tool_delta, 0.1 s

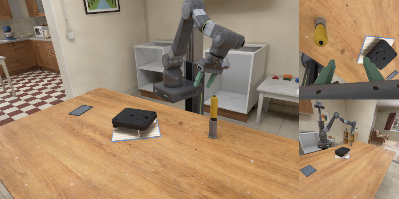R 222 349 931, -35 92 14, -89 -29 -35, 60. Base. Camera 630, -3 40 92, 100 8 0

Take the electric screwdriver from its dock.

R516480491516509506500
